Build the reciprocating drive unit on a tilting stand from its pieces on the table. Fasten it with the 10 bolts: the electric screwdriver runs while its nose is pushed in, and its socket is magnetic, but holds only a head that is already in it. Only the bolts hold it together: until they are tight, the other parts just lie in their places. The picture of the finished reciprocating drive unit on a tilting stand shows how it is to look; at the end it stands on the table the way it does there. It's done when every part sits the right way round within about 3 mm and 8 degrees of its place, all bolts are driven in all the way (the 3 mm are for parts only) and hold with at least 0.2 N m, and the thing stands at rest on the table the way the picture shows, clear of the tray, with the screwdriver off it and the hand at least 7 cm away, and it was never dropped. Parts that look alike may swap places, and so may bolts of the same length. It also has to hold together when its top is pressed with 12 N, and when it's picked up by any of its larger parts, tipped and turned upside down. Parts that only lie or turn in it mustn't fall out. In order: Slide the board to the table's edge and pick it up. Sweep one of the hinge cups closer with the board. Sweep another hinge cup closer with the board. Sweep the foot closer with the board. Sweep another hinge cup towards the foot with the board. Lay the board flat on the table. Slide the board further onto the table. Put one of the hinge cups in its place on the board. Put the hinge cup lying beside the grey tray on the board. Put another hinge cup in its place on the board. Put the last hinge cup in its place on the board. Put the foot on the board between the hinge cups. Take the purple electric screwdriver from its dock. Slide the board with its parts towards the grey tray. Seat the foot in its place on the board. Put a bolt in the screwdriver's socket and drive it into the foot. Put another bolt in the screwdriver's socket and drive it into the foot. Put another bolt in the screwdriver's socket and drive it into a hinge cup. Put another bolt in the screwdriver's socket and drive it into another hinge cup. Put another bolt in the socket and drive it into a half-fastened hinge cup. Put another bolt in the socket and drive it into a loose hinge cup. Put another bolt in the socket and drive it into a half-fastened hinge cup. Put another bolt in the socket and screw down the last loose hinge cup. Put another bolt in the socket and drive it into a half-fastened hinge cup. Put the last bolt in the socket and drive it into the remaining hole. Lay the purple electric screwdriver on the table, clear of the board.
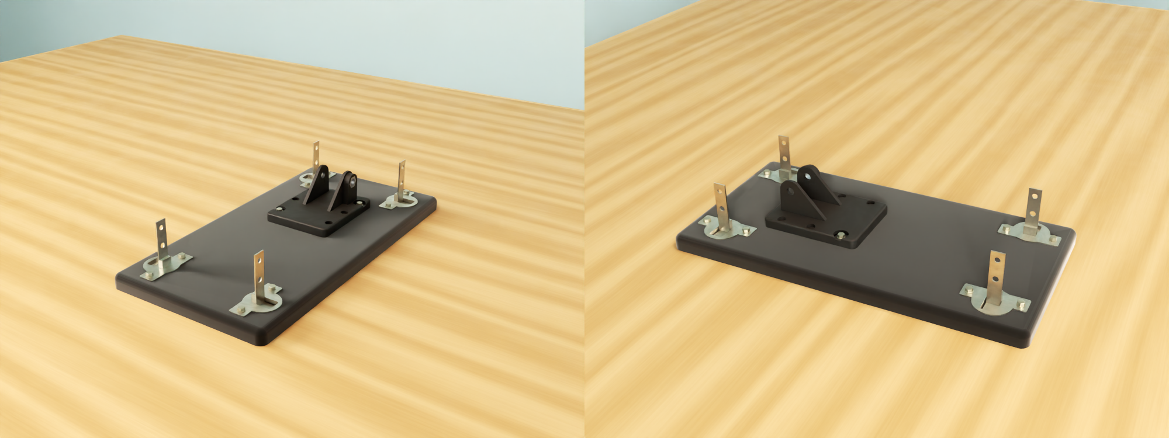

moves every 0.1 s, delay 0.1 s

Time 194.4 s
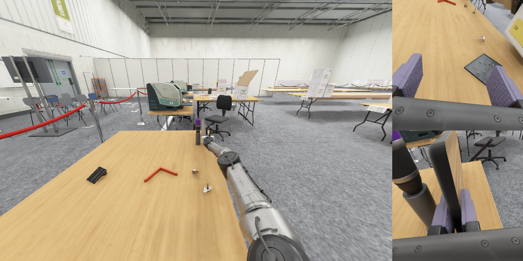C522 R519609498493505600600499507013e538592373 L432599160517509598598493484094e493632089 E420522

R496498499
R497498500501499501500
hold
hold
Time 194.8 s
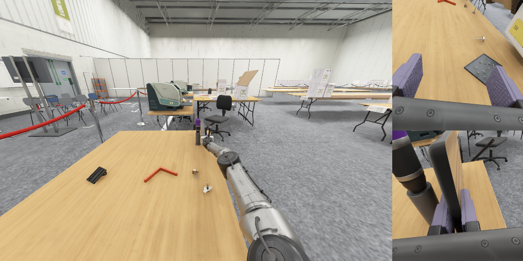C522 R517609497491505599600499509013e538591373 L432599160517509598598493484094e492632089 E420522

hold
hold
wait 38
R498498499501499500500
R497498497
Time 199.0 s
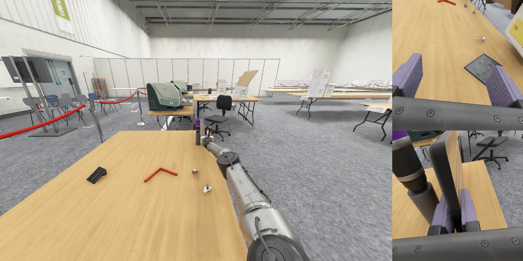C522 R517609497491505599600500509013e538591373 L432599160517509598598493484094e492632089 E420522

R497498496501498500500
R497497496500497500500
R496497495
R494497494501497501500
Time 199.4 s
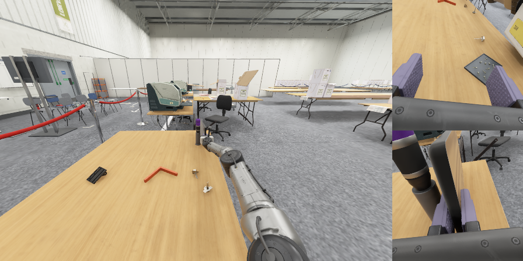C522 R516609496489506599599499511013e544588373 L432599160517509598598493484094e493632089 E420522

R495498495
R498498497501498500500
R499498499
R500498500
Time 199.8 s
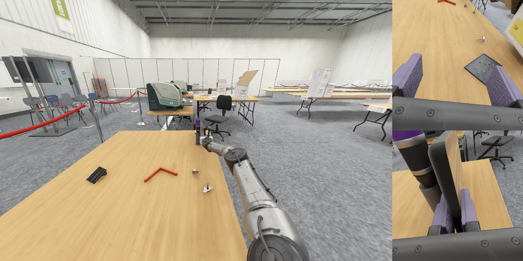C522 R514609494487505599599499513013e546586373 L432599160517509598598493484094e493632089 E420522

R501498501
R501498502
R500498504
R499498505
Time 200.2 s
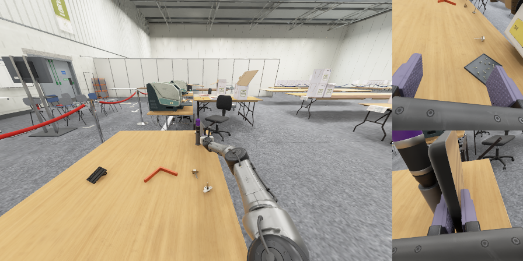C522 R515608494486506599599499514013e546586373 L432599160517509598598493484094e492632089 E420522

R498497506
R499497506
R499498504
R498498501
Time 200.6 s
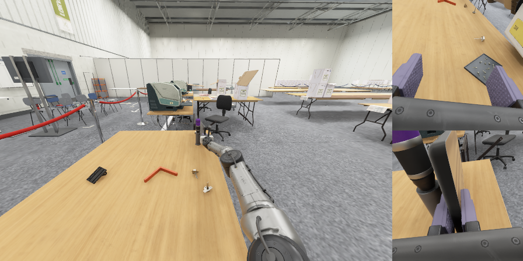C522 R515608497486506599599499514013e541590373 L432599160517509598598493484094e492632089 E420522

R498498500
R498497500502499500500
R498497499502498501500
R498498498502497501500
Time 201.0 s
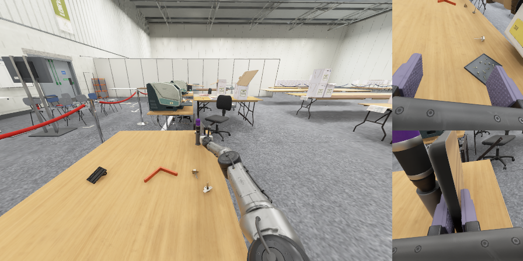C522 R514608497486506599599499514013e539591373 L432599160517509598598493484094e492632089 E420522

R500498497501496500500
R501498497501496500500
R501499497501496500500
R500500497501496500500
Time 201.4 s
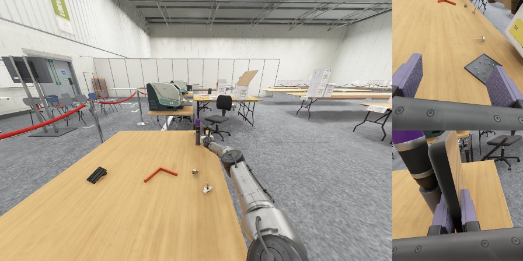C522 R514608496480505598598499520013e544588373 L432599160517509598598493484094e493632089 E420522

R500499498501496500500
R501499498500495500500
R501499498500495501500
R501499498501496501500
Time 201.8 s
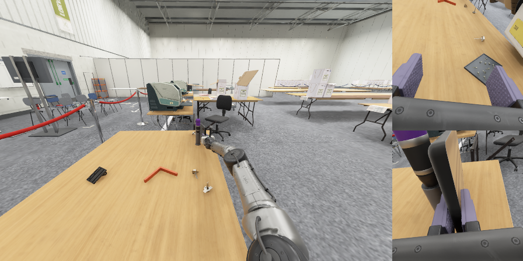C522 R515608495474505596596499526013e546587373 L432599160517509598598493484094e492632089 E420522

R501499498501496500500
R502498498501496500500
R502498498501496501500
R502499498501496501500
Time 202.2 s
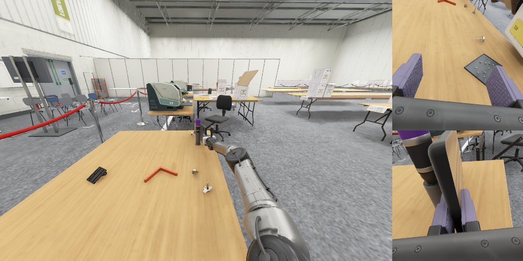C522 R516608494468505595595499532013e548586373 L432599160517509598598493484094e493632089 E420522

R503499498501495500500
R503500499500496500500
R502499499500496501500
R501500499500496501500
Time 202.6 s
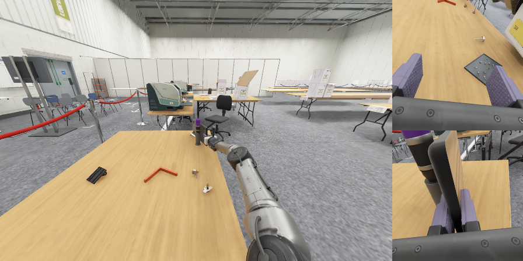C522 R517608493463505593593499537013e550585372 L432599160517509598598493484094e492632089 E420522

R501500498500495500500
R501500498501495500500
R502499498501496501500
R503499498500496501500
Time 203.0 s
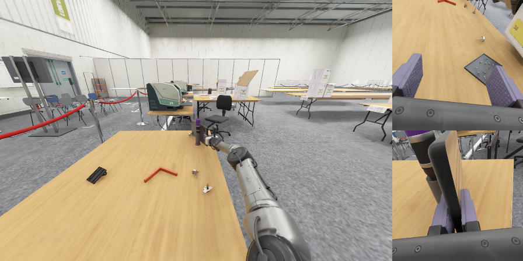C522 R517608492457505590590499543013e550585372 L432599160517509598598493484094e493632089 E420522

R503498498501496500500
R502499498501496500500
R502499498501496501500
R501499499501495501500
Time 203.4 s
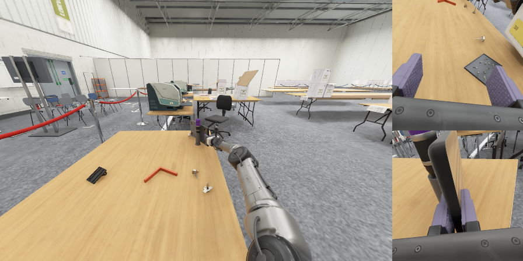C522 R519608491451505587587499549013e551585372 L432599160517509598598493484094e492632089 E420522

R501499499501496500500
R501499500500498500500
R500499500500499501500
hold
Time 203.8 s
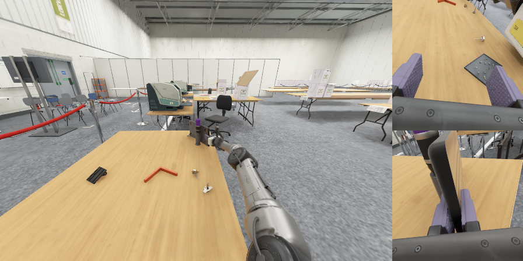C522 R519608491448505585585499553013e550586372 L432599160517509598598493484094e493632089 E420522

hold
hold
hold
hold
hold
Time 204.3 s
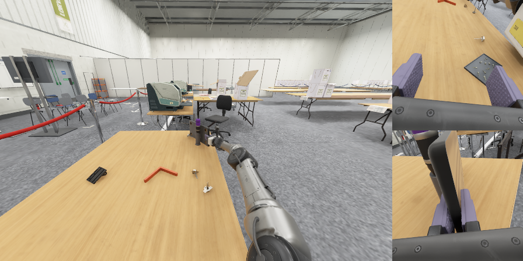C522 R519608491448505585585499552013e550586372 L432599160517509598598493484094e492632089 E420522

R500499499
hold
hold
hold
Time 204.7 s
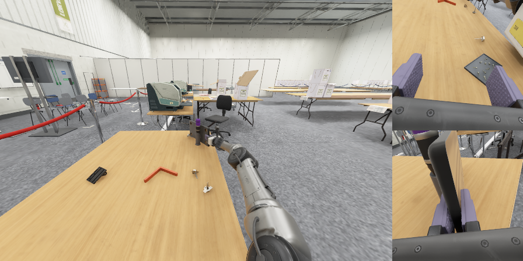C522 R519608490448505585585499553013e551586372 L432599160517509598598493484094e493632089 E420522

hold
R499499500
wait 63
R501498500
R502497501
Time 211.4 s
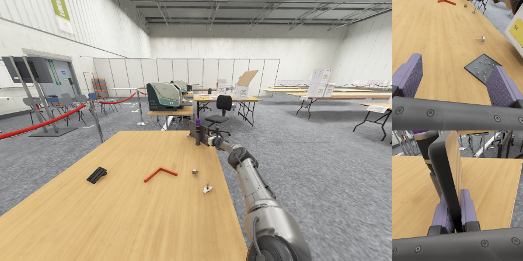C522 R519608490448505585585499553013e551586372 L432599160517509598598493484094e492632089 E420522

R505496500501501500500
R507496498502502501500
R511493493502502502500
R514492487502502501500
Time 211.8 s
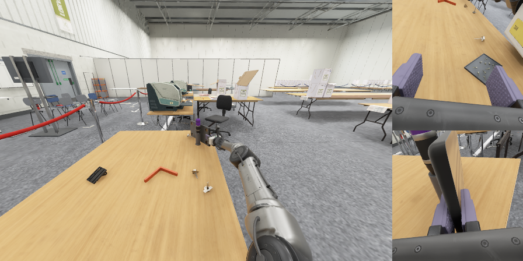C522 R521608490449506586586499551013e553583372 L432599160517509598598493484094e493632089 E420522

R518492480e539471489
R519493475501501501500 Le501499500
R521495471501502502500e542476483
R519496470 Le498503500
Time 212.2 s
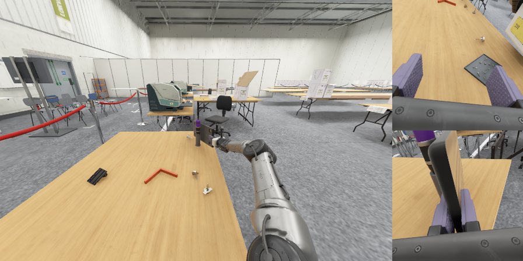C522 R526605485452505588588499548013e566572371 L427600164518509598598493483094e487632093 E420522

R519490472502501501500e529475482
R517492472502501500500
R517489472502502501500
R514492470
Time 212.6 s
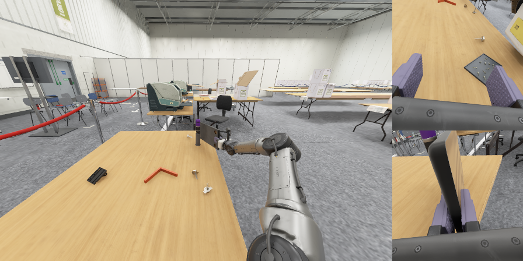C522 R535603472454506589589499546013e579561363 L427599164518509598598493483094e487631093 E420522

R511492469502501501500
R508492468502502501500
R505492468502503501500
R504492467502502500500
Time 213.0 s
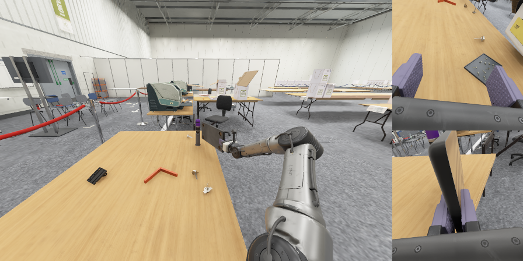C522 R540600458457506590590500543013e588552355 L427599164518509598598493483094e487631093 E420522

R503492467502502500500
R504491467502502501500
R504491467502502501500
R504492468502502501500
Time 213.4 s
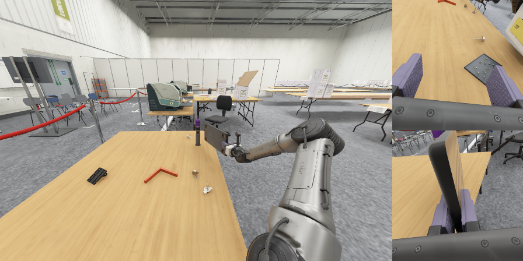C522 R542598443462506592592499538013e592542347 L427599164518509598598493483094e487631093 E420522

R499492470502502501500
R493493473502501501500e497484488
R484494478502501501500
R476495483503502501500
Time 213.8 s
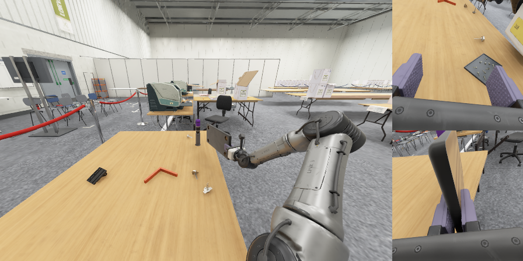C522 R542595428465506594594500535013e591533339 L427599164518509598598493483094e487632093 E420522

R469496487503502501500
R466499489502501501500
R466498490502501501500
R467498491503501501500
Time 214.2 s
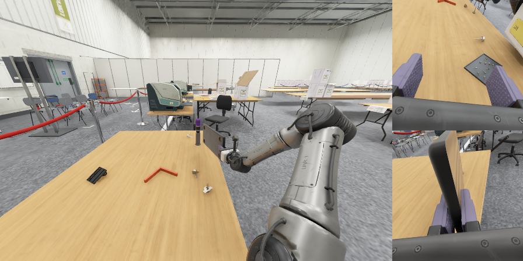C522 R533595419468505595595500532013e590531340 L432599160517509598598493484094e493632089 E420522

R467499495503501501500
R467500500503501501500
R467500507503501501500
R467500512504502501500
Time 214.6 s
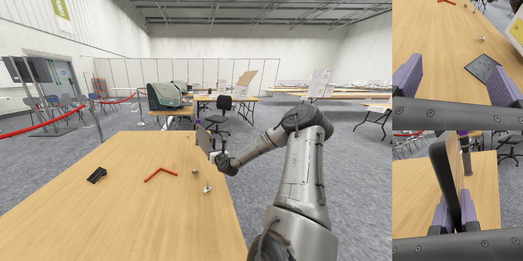C522 R517595417471504596596500529013e581535349 L432599160517509598598493484094e493632089 E420522

R467499515
R468499516503501501500
R471500518503501501500
R475501522504501501500
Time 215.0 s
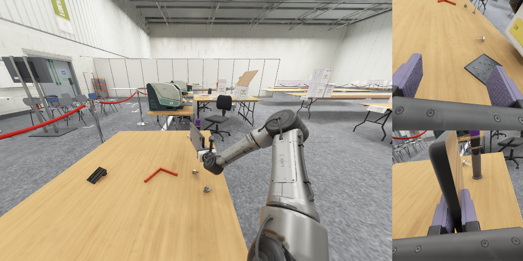C522 R503595424474502597597500526013e573542357 L432599160517509598598493484094e493632089 E420522

R481501527505501501500
R486501531
R490500533504500501500
R492500534505500502500
